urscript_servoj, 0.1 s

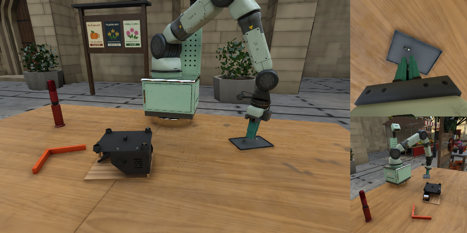R joints -55 56 11 103 -19 29 20, 198 372 45, -6 -10 -99, -85 52 0, 8. Camera 934 229 353, -92 -21 -32, -22 97 0
servoj([-0.9571, 0.9833, 0.1993, 1.8028, -0.3294, 0.5077, 0.3560])
rq_move(233)

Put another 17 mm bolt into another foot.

servoj([-0.8918, 0.9718, 0.2060, 1.7886, -0.2561, 0.5792, 0.3927])
rq_move(255)
